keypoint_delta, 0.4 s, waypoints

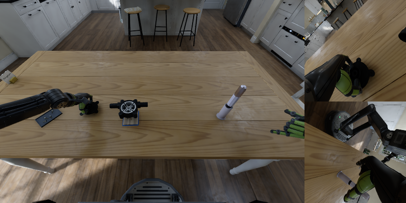R 531 442 262, -44 54 72, -70 30 -65, 70, tips 15 -12 123, 16 103 125, 6 43 74, -10 40 66, -21 39 59. L -362 565 426, 0 100 0, -7 0 -100, 22, tips 17 -22 107, 17 -72 107, 6 -45 62, -10 -43 56, -22 -42 51. Base. Head 0 50. Camera 590, 0 77 64, 100 0 0

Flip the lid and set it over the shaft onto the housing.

R488477498482463510493492502t500500500i500503499m500500499l500500500 L530378533578479472562491439t501491498i502509498m500500500r500501501l501500500 B500500500
